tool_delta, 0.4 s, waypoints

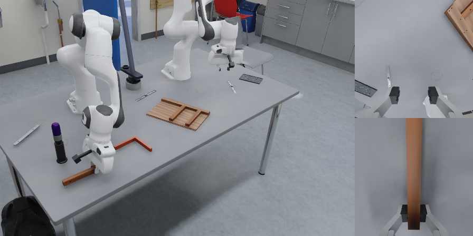R -318 960 1075, -19 96 -18, -64 1 77, 16. L 306 770 1764, -2 100 1, -97 -1 -23, 46. Camera 986, 2 54 84, 100 -4 0

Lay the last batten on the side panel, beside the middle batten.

R460511441500504467484 L564584479487482548500
